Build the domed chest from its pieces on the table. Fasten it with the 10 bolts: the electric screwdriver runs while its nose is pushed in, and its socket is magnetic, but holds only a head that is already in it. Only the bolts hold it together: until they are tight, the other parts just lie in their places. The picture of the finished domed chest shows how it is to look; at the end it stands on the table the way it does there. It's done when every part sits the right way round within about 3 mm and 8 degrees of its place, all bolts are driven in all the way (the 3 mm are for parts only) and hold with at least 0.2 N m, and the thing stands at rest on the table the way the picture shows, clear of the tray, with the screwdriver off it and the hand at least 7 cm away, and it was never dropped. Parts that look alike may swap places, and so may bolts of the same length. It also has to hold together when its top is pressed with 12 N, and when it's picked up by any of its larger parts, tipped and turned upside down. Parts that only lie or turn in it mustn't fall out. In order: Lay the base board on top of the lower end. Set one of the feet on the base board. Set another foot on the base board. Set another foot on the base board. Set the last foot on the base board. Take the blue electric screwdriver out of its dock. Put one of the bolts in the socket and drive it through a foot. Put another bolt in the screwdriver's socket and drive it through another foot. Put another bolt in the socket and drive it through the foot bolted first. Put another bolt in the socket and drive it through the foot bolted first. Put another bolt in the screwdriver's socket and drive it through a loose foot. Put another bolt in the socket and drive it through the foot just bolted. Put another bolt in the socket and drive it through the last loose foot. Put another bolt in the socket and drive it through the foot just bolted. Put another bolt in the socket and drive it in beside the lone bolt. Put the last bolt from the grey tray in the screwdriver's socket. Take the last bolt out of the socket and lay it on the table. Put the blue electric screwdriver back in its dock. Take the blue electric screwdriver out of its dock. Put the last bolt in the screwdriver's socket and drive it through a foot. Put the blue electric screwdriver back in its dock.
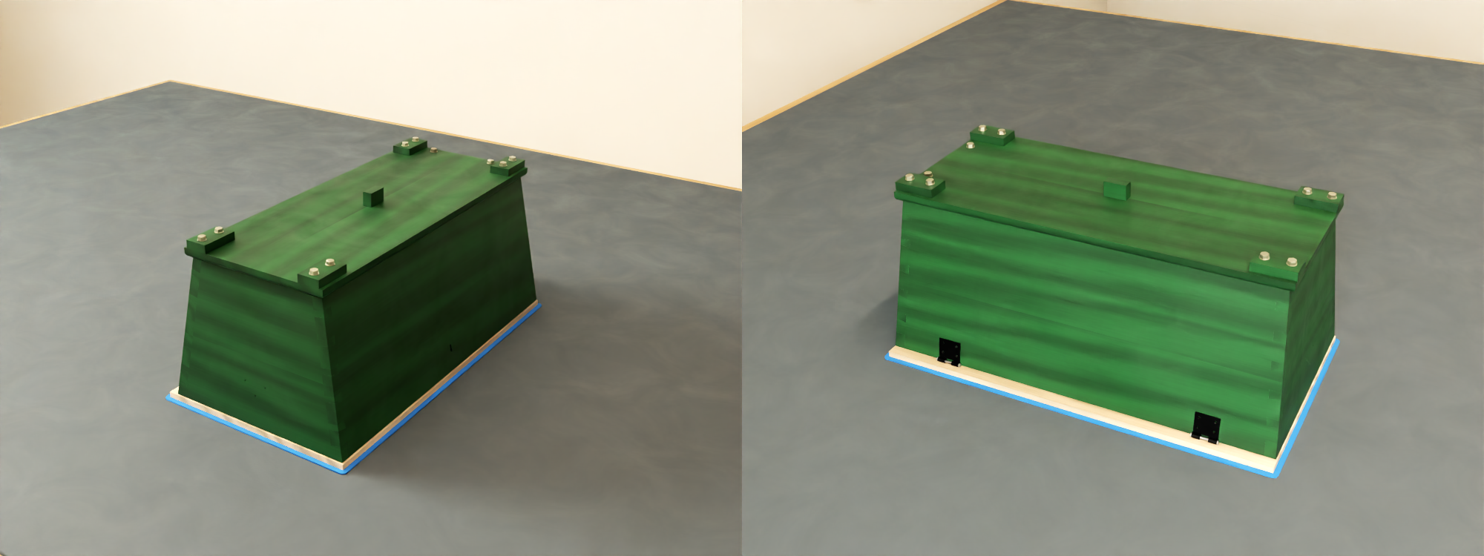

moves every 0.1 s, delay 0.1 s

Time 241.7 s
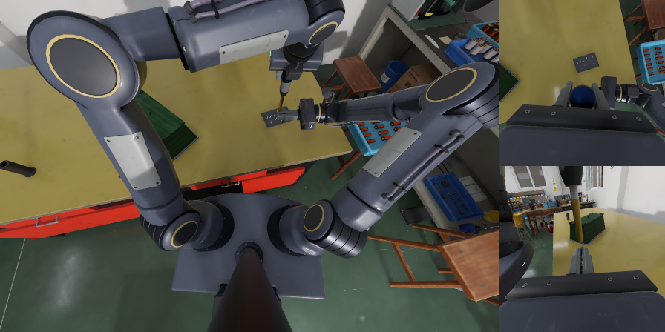C567 R525626355401515503503500600002e593556305 L527588358502588547600499496036e453536300

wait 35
L499499499
L498500499
L498502499
L498503499
L498504500e498502504
R499499499 L498504500
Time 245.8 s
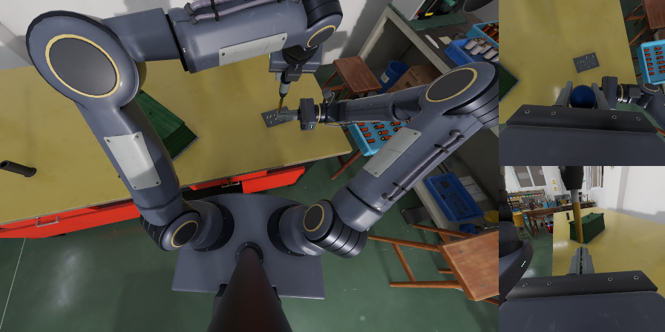C567 R525626355401515503503500600002e593556305 L526589358502588547600499496036e452536301

L498503499
L498501498
L498500498
hold
L499499499
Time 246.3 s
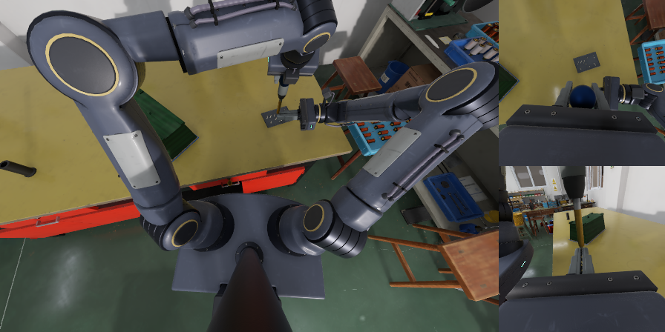C567 R525626355401515503503500600002e593556305 L526591359502588547600499496036e452537301

L499499498
L500499498
hold
L499499499
hold
L499499499
L499499499
L499500499
L499501499
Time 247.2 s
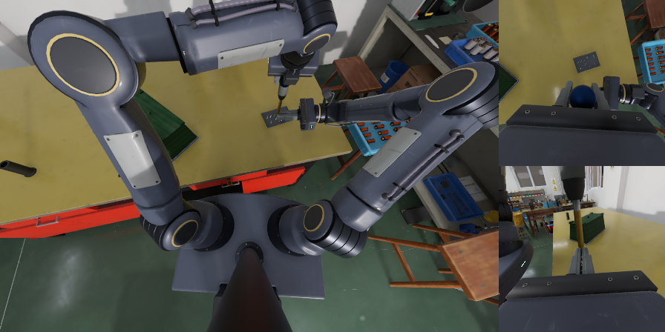C567 R525626355401515503503500600002e593556305 L526591358502588547600499496036e452537301

L499502499
L499504499
L499504499
L499504499
hold
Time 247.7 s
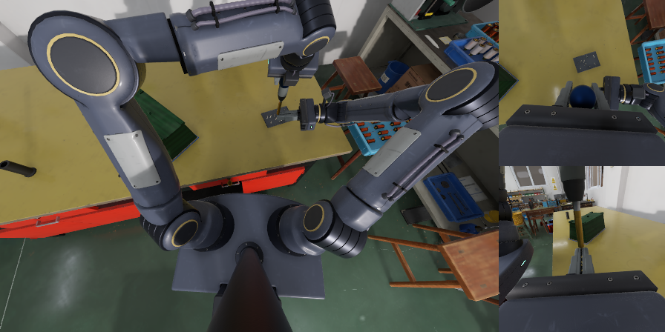C567 R525627355401515503503500600002e593556305 L526592358502588547600499496036e452537302

L499503499
hold
L499500499
L499498499
L499498499
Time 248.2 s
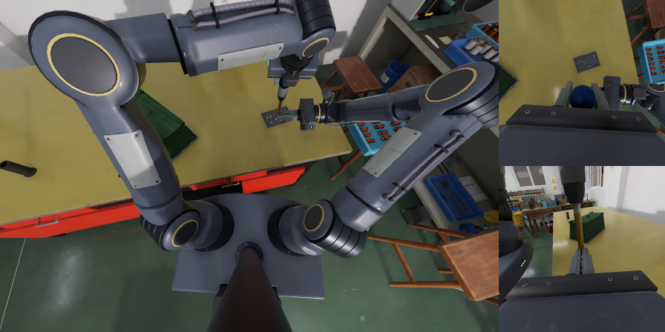C567 R525627355401515503503500600002e593556305 L526592358502588547600499496036e452537301

hold
L499499499
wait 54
R499499499500500500514
R499499499500500500508
hold
hold
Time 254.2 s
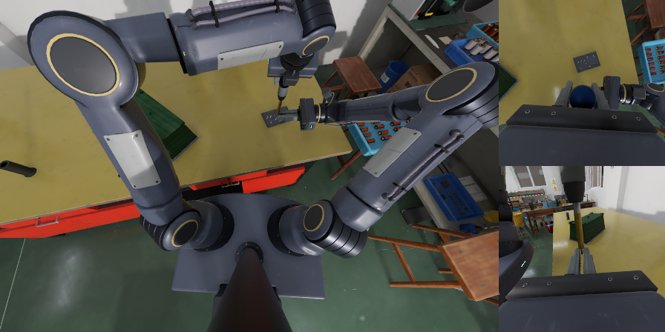C567 R525626355401515503503500600013e593556305 L526592358502588547600499496036e452537301

R502499499
R508498499500500499500 L498497499
R515499501498501497500 L494496500
R523503507494502492500 L484495502500499500500
R527511516488503486500 L472495506500498500500
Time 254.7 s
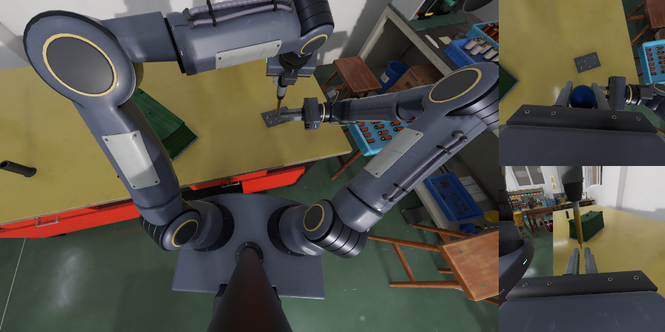C567 R530626355402518504504503600009e594555304 L524592359502588547600499496036e451537301

R522520525482506479503 L461497510500497500500
R516528533478510472503 L452499513500496500500
R511532537476513468503 L447501514500496500500
R508534538477516467503 L447501514500496500500
R508535540479520466497e448503527 L447501514500495500500e475500487
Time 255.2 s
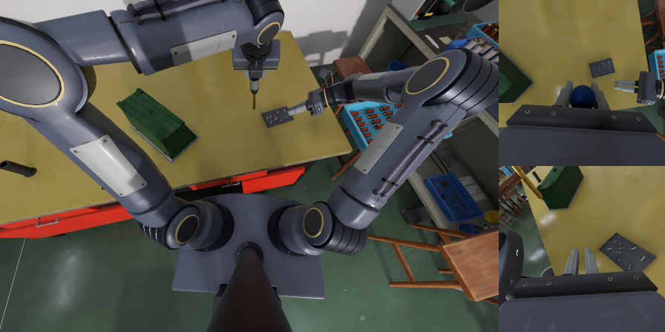C567 R541640372422562504529531590012e584553309 L501592365499588547600499503036e438534294

R508534539482522466500 L448501514500495501500
R508533539484524466500 L447502515500496501500
R509533537488524467505 L449502514500496500500
R509536535491523469500 L448501514500496500500
R508535529495520474500 L450500513500496500500
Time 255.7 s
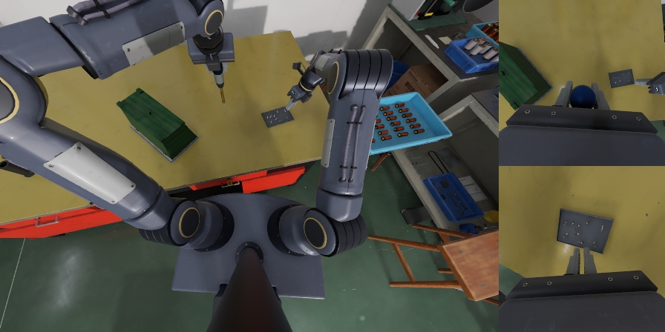C567 R546659394475597501580520557007e554560324 L472593374495588547599500511036e427534286

R506533520498514481500 L450501513500496500500
R503529512499509488500 L448501513500496500500
R501520505500504494500 L448501514500496501500
R500511501 L450501515500495501500
R500504499500500500500 L450502516500495500500
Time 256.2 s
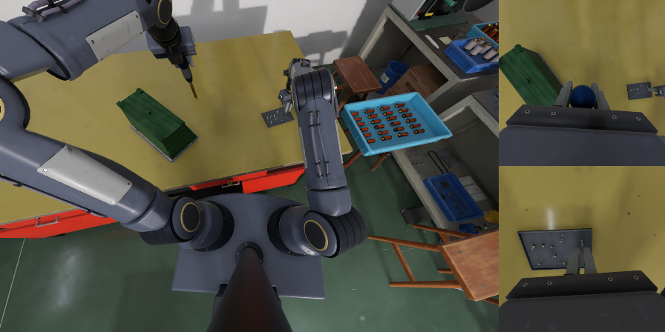C567 R545672399500600500592500539007e535577330 L440594379491588546598500518036e418534280

L450502516500496500500
L449501514501496501500
L450500512501496501500
L451500513501496500500e488510512
L450501515500496500500
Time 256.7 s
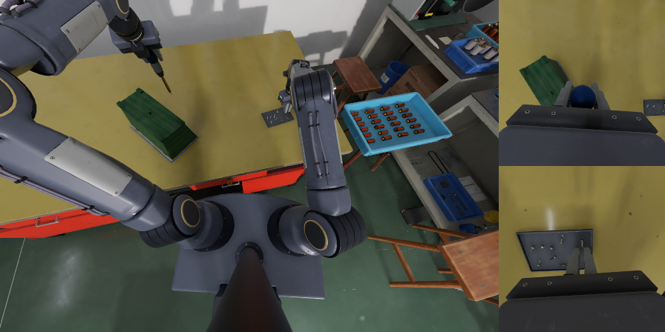C567 R545673399500600500592500539007e535578330 L412596388488588545597501525036e414536283

L451502514500496500500
L449501513501495501500
L450501512501496501500
L451502512501496500500
L451505513501496500500
